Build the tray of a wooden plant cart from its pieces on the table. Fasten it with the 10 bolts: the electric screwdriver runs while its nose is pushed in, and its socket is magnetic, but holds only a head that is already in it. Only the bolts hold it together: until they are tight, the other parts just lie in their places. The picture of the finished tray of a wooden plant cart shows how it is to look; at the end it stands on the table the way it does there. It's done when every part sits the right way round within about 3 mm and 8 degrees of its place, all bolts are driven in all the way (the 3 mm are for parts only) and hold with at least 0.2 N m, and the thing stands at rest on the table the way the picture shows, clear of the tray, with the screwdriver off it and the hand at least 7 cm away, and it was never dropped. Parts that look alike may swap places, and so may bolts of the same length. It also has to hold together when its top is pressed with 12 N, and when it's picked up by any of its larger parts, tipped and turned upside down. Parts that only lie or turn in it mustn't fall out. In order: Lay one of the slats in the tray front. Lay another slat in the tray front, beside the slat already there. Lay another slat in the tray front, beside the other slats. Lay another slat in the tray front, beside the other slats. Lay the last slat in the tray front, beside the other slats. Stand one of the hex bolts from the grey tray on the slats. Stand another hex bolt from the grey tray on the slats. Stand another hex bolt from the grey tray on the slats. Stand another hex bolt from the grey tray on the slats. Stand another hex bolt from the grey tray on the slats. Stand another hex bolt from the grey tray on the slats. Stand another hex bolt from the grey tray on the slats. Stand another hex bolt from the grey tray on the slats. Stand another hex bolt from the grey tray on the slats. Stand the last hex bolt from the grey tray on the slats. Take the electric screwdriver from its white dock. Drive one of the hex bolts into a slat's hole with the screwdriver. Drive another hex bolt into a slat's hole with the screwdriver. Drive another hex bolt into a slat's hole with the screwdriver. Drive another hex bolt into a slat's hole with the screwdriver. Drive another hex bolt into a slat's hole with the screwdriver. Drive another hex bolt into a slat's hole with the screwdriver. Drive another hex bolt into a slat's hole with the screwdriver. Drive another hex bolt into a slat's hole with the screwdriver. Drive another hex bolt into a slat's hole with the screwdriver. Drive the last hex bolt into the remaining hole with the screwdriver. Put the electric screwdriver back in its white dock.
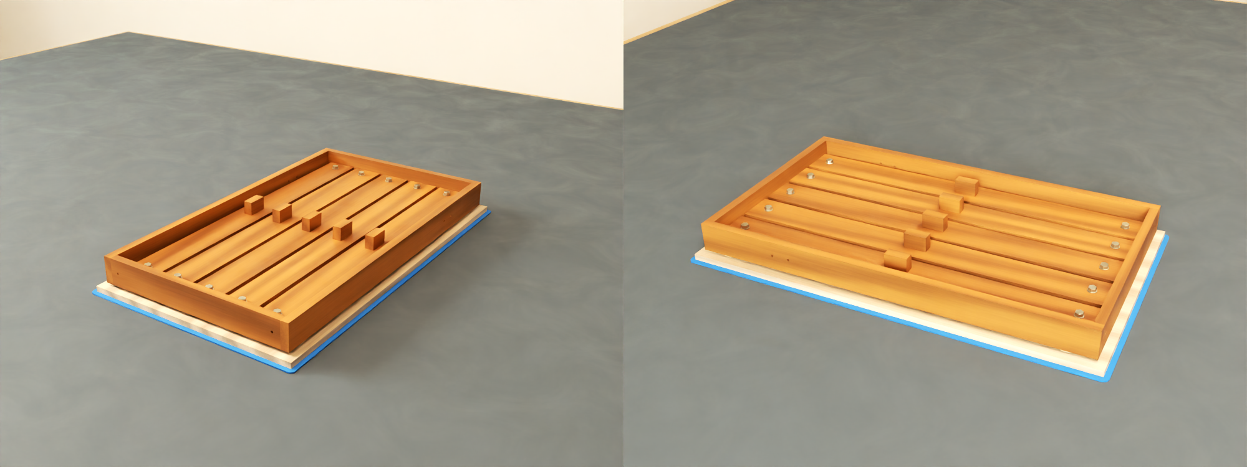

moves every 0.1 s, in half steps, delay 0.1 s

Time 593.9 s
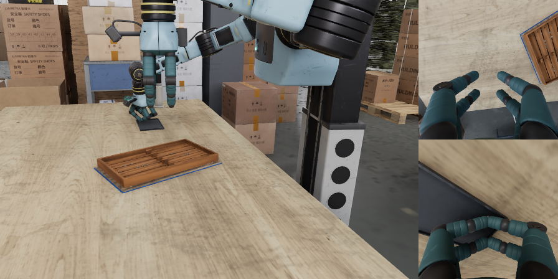C519 R433605609503598520418491557000t519495609i519505609m481505609r481495609e501523610 L478537410500600500490500599029t519522630i519477631m481477631r481523631e543502376

R502474506t500507494i500489491r500511491
R504472505m500489491
R504476505t500508493i500488490r500512490
Rm500488490
Ri500487489m500487489r500513489
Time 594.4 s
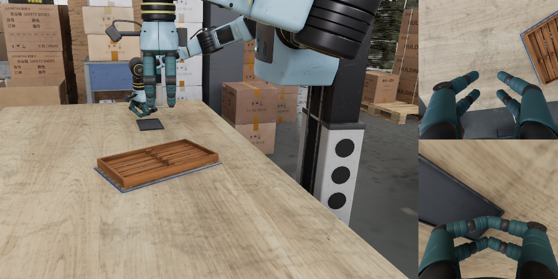C519 R433600610503598520418491557000t519495609i519505609m481505609r481495609e502522612 L478537410500600500490500599029t519522630i519477631m481477631r481523631e543502376

Rt500509493
Rt500509492i500486488m500487488r500514488
Rm500486488r500514487
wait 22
R503498497
R506494492
R510488484
R518480466
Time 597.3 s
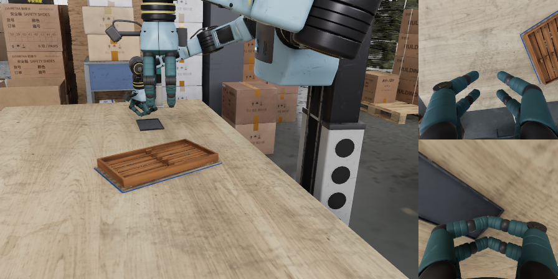C519 R433600609503598520418491557000t519495609i519505609m481505608r481495609e503521612 L478537410500600500490500599029t519522630i519477631m481477631r481523631e543502376

R526472445500502500500
R536470423500504500500
R543472406499506498500
R548478397499506498500
R552486393497508497500
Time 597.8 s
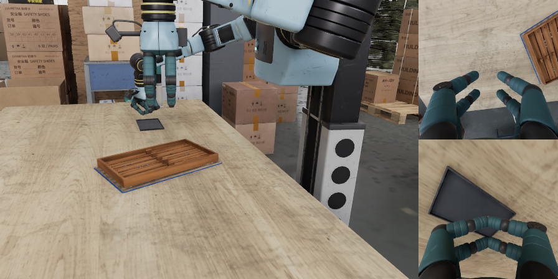C519 R438595599503598520419491558000t519495609i519505609m481505608r481495609e504520614 L478537410500600500490500599029t519522630i519477631m481477631r481523631e543502376

R557492389497508497500
R561496385497510497500
R562496379497510497500
R563496378497510497500
R562496379496510498500
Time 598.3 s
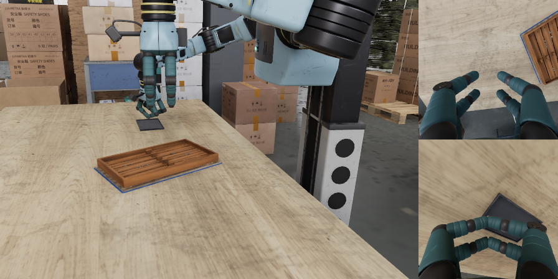C519 R448593577504598519422492562000t519495609i519505609m481505608r481495609e503521613 L478537410500600500490500599029t519522630i519477631m481477631r481523631e543502376

R560498381495510497500
R560498381496510495500
R559498382496510495500
R559498382497510497500
R559498379497510497500
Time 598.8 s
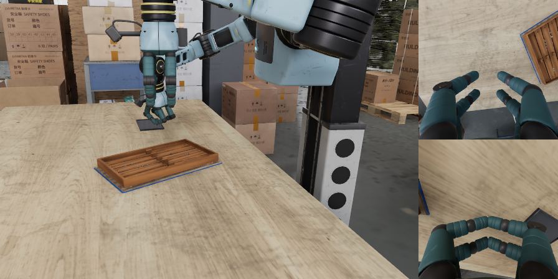C519 R459593553507598516426494567000t519495609i519505609m481505608r481495609e498526606 L478537410500600500490500599029t519522630i519477631m481477631r481523631e543502376

R559498379497510497500
R559498379497510497500
R560498381497510497500
R560498381496510498500
R560498384496510498500
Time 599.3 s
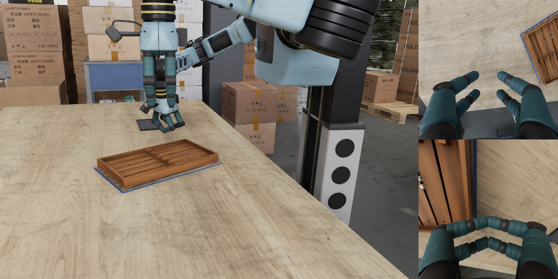C519 R470593529510598514431496572000t519495609i519505609m481505608r481495609e491532592 L478537410500600500490500599029t519522630i519477631m481477631r481523631e543502376

R556500387496508498500
R552502396497508497500
R547506405499508498500
R541512422
R532514443497506500500
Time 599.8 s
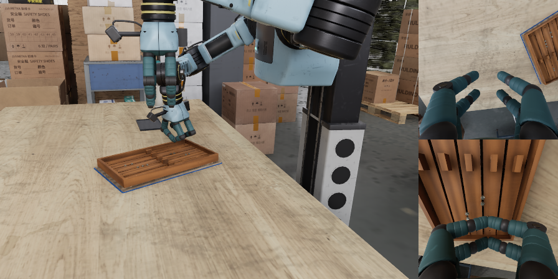C519 R480593507512598513436498576000t519495609i519505609m481505608r481495609e487538575 L478537410500600500490500599029t519522630i519477631m481477631r481523631e543502376

R521514466
R512510484
hold
hold
R501502502
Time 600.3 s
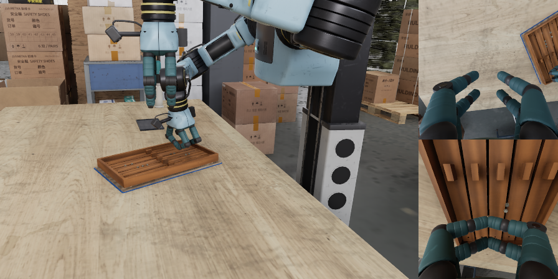C519 R484596499513599511438499578000t519495609i519505609m481505608r481495609e487540569 L478537410500600500490500599029t519522630i519477631m481477631r481523631e543502376

hold
R501500502
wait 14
R501502502
R500510503
R500518506
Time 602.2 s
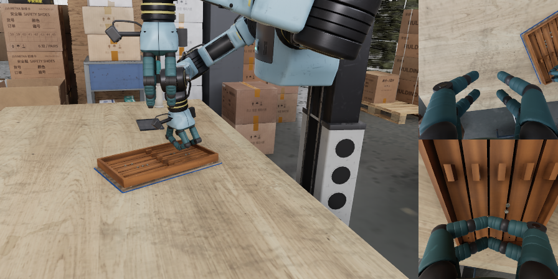C519 R484596499513599511438499578000t519495609i519505609m481505608r481495609e487540568 L478537410500600500490500599029t519522630i519477631m481477631r481523631e543502376

R500522506
R501522504
R501518502
R503514500
hold
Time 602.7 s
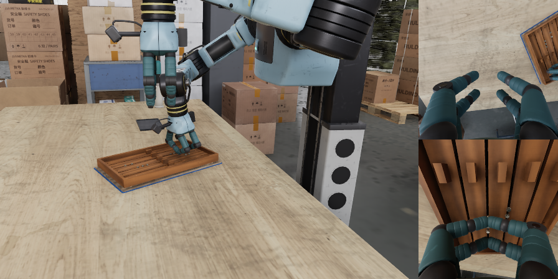C519 R483600499513599511438499578000t519495609i519505609m481505608r481495609e488541569 L478537410500600500490500599029t519522630i519477631m481477631r481523631e543502376

hold
R501502502
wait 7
Rt500506495i500491493m500491493r500510493
Rt500502499i500498499m500498499r500502499
Rt500498500i500502500m500502500r500498500
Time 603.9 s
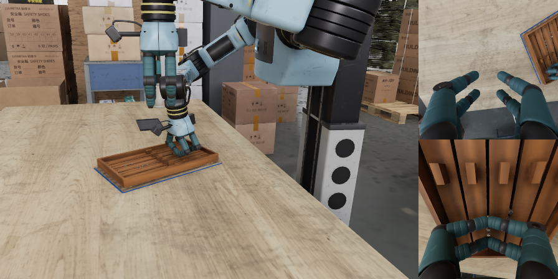C519 R484601499513599511438499578000t519495609i519505609m481505608r481495609e488541568 L478537410500600500490500599029t519522630i519477631m481477631r481523631e543502376

Rt500496500i500504500m500503500r500496500
Rt500493500i500507500m500506499r500494499
Rt500494500
Rm500504500
Ri500502500
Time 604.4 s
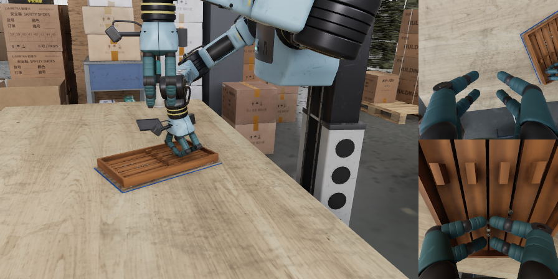C519 R483601499513599511438499578005t519489609i519511609m481510609r481489609e488541568 L478537410500600500490500599029t519522630i519477631m481477631r481523631e543502376

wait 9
R503498503
R503494503
R503488503
R503478503
R504470505
R507464508
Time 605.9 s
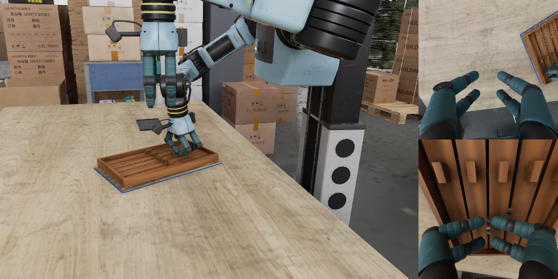C519 R484600499513599511438499578009t519488609i519512609m481512609r481488609e488541569 L478537410500600500490500599029t519522630i519477631m481477631r481523631e543502376

R508466509
hold
hold
hold
hold
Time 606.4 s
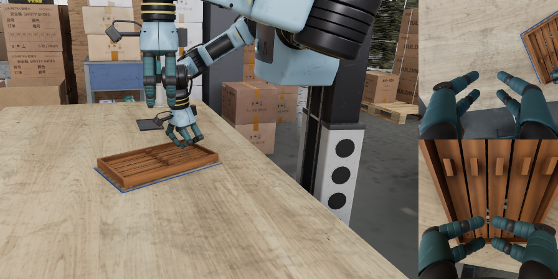C519 R485594500513599511438499578009t519488609i519512609m481512609r481488609e487539570 L478537410500600500490500599029t519522630i519477631m481477631r481523631e543502376

R501498502
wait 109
R501496502 L503496503
R503486503 L503490503
R499470508500502500500t500492500i500508500m500509500r500492500 L499484508500498500500t500510500i500491500m500491500r500509500
R496450522500504500500t500489500i500511500m500511500r500489500e489474521 L494478521500490500500i500490500m500490500r500510500
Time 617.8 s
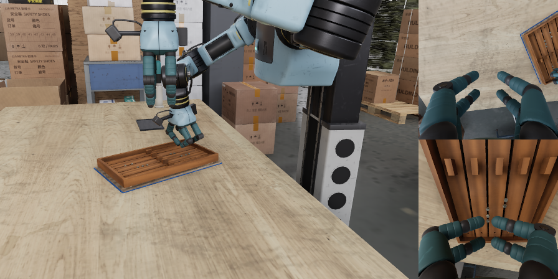C519 R485594500513599511438499578009t519488609i519512609m481512609r481488609e487539570 L478536410500600500490500599029t519522630i519477631m481477631r481523631e543501376

R486434542500508503500t500491500e482456540 L486476542500480500500m500491500
R480424568498514504500m500505500e484442567 L477478571500464500500
R473420590500518506500e488428590 L465486597500452500500
R470420609500522506500 L460494618500442500500
R467422617500522506500 L455502630500436500500
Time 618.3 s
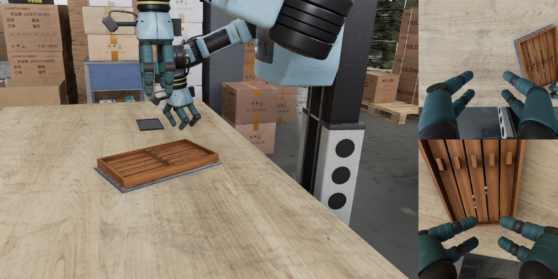C519 R481580510511599509444498583030t519477609i519523609m481523609r481477609e485531579 L474533421500600500471500596049t519532630i519467631m481467631r481533631e535501378

R465424621500524506500 L454506636500432500500e390494556
R465424621498524507500 L454508639498430501500e394480564
R468424621498526507500e553448603 L454508636500430503500
R469424620498526507500 L456506635500430503500e404480579
R469424620500526506500e562460589 L454506636501430502500
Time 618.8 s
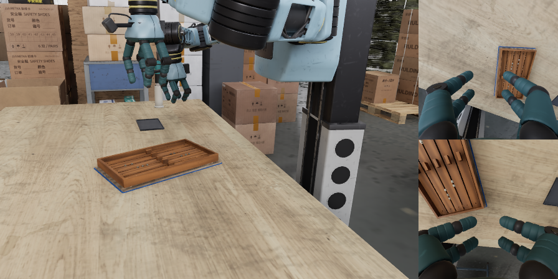C519 R475566533507600506458498591031t519477609i519523609m481523609r481477609e492518601 L465534447501600499432501573049t519532630i519467631m481467631r481533631e513499389

R467422620500524506500 L453504637501430502500e413480598
R465422621498524507500e568462571 L454508639501430502500
R462420621498524507500 L453506637500430503500e429480613
R464418619498524507500 L453508637500430503500
R464418617497524505500 L453506634500430503500
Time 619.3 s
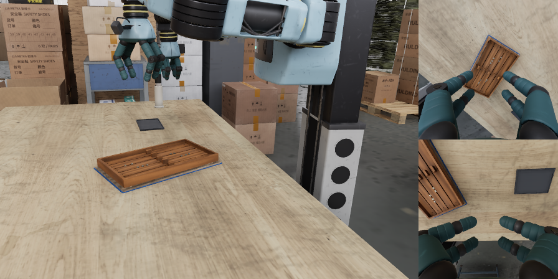C519 R468551556503600503474498596031t519477609i519523609m481523609r481477609e505510617 L456535474501600499406502534049t519532630i519467631m481467631r481533631e497498409

R469422610497524505500 L453504626503436503500
R474432597498520504500 L460504609503442503500
R481448575498516504500 L467504584503456503500
R488466550500510503500 L479504558501468504500
R494480527 L488502532
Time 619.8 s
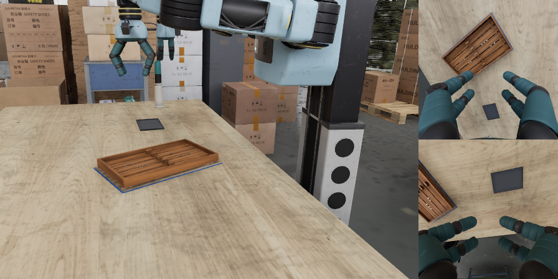C519 R462538576501600500487500599031t519477609i519523609m481523609r481477609e517504624 L448536496502600499400501495049t519532630i519467631m481467631r481533631e488495431

hold
hold
hold
hold
hold
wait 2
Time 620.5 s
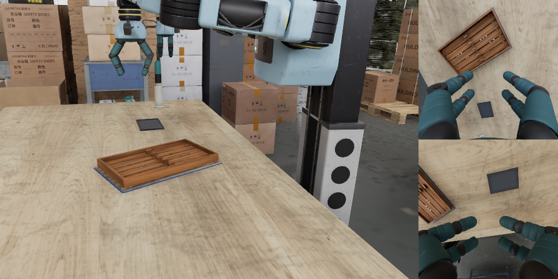C519 R461536579500600501489499599031t519477609i519523609m481523609r481477609e518503624 L446537499500600499401500490049t519532630i519467631m481467631r481533631e488494436

hold
B502496497
B505489490
B510481482
B514473475
B517464468
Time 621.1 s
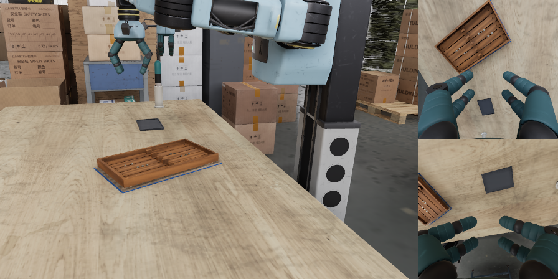C519 R461536586500600501492499600031t519477609i519523609m481523609r481477609e519503629 L443536508500600500400500494049t519532630i519467631m481467631r481533631e484494442

B520456462
B523450456
B525446451
B527441447
B528438444
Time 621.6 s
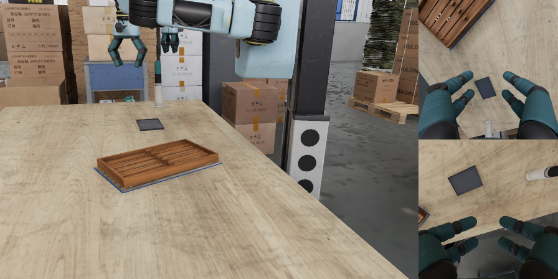C519 R462536626500600501508499600031t519477609i519523609m481523609r481477609e525503657 L432537551500600499400500509049t519532630i519467631m481467631r481533631e463494477

B529435442
B529434441
B529435442
B528437444
B527440446
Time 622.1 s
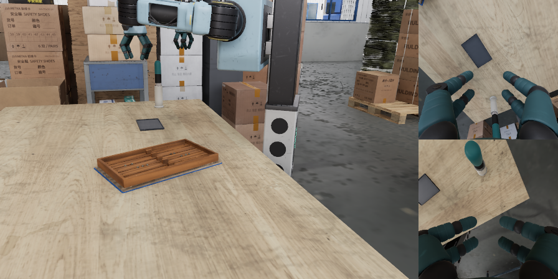C519 R473536679500600500528500596031t519477609i519523609m481523609r481477609e541503695 L429537612500600499404500529049t519532630i519467631m481467631r481533631e444494532

B526444450
B524449454
B521455460
B518462466
B514469472
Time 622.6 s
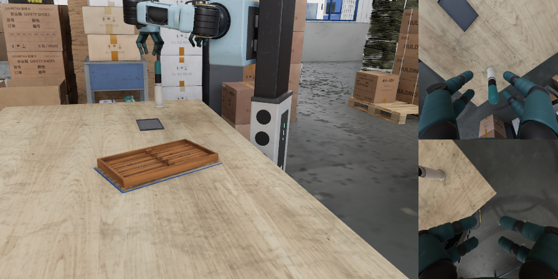C519 R490536719500600500544500590031t519477609i519523609m481523609r481477609e561503725 L435537660500600499411500545049t519532630i519467631m481467631r481533631e436494580

B511477479
B507486488
R500498494 B503495495
hold
hold
